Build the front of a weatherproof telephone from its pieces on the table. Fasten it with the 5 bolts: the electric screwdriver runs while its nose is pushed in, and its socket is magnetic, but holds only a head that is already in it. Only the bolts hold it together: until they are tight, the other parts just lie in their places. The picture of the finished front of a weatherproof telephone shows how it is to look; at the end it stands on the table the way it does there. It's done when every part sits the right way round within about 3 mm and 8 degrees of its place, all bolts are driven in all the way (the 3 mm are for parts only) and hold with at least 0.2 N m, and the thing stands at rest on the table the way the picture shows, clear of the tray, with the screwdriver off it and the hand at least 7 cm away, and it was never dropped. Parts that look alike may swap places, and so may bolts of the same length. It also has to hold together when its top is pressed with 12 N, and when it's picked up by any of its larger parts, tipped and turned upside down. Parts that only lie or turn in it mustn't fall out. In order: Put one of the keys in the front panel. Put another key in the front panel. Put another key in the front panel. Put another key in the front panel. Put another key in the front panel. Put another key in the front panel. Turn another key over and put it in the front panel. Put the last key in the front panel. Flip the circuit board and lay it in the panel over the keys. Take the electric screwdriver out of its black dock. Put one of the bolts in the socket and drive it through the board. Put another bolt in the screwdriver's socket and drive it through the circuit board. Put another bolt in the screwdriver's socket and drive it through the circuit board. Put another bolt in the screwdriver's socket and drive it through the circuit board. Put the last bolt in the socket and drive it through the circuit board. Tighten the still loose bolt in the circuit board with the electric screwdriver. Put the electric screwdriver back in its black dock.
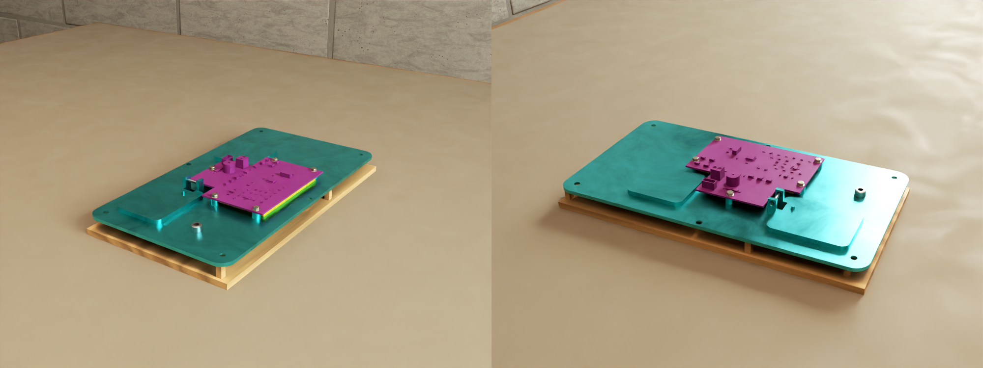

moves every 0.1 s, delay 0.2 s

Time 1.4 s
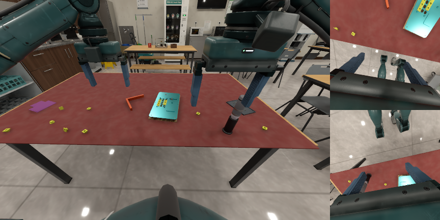C538 R530535304500600501400500503110e597515294 L451541342501600500600499497110e399519298

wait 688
R500497500 L500497500
R500490500e500490500 L500490500e500490500
R500481500e500480500 L500481500e499480500
R500476500e501475500 L500476500e499475500
R500475500e501474500 L500475500e499474500
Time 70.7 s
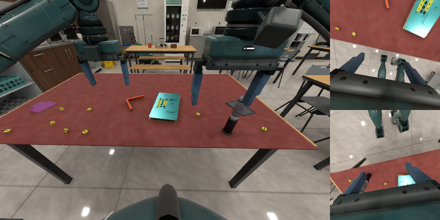C538 R530535304500600501400500503110e597514294 L451541342501600500600499497110e400519298

R500475500e500474501 L500475500e499474500
R500479500e501478501 L500479500e499478501
R500485500 L500485500
hold
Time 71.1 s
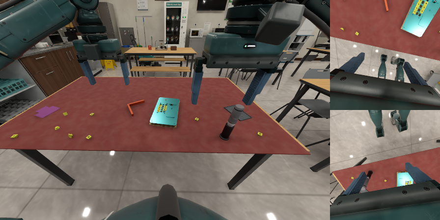C538 R530534304500600501400500503110e597515294 L451540342501600500600499497110e400519298

hold
hold
hold
hold
hold
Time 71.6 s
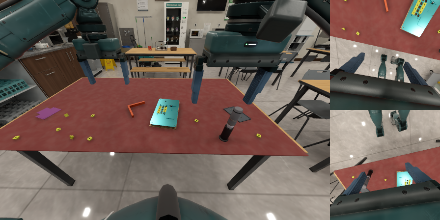C538 R530533304500600501400500503110e597513294 L451539342501600500600499497110e400517298

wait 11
B505501500
B516504500
B529507500
B540510500
B549512500
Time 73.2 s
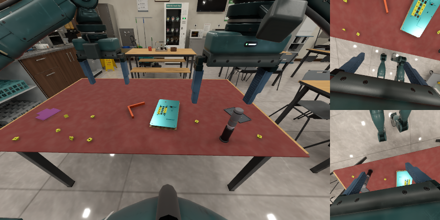C538 R530533304500600501400500503110e596513296 L451539342501600500600499497110e399517301

B555513500
B558514499
B559514499
B557513500
